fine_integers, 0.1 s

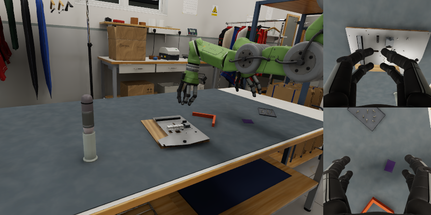R 576 -199 164, -9 -36 -93, -98 18 3, 114, tips 18 -64 147, 18 66 147, -18 66 147, -18 -66 147. L 615 212 131, 3 14 -99, -99 14 -1, 14, tips 18 15 147, 18 -15 146, -18 -15 147, -18 15 147. Base. Camera -127 801 404, 81 -50 -31, -51 -86 6
57632,-19941,16363,18099,-21604,3170,11438,1845,-6430,14707,1842,6608,14721,-1842,6595,14715,-1842,-6620,14724,61515,21235,13127,-19806,22829,1354,1427,1834,1525,14692,1842,-1502,14617,-1842,-1462,14668,-1842,1454,14670,0,0,0

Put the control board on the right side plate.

56777,-19640,15586,17891,-22398,2881,9982,1845,-5766,14608,1842,5635,14618,-1842,5520,14612,-1842,-5640,14623,61500,21231,13146,-19807,22827,1354,1485,1834,1522,14697,1842,-1513,14613,-1842,-1438,14639,-1842,1409,14607,0,14,1
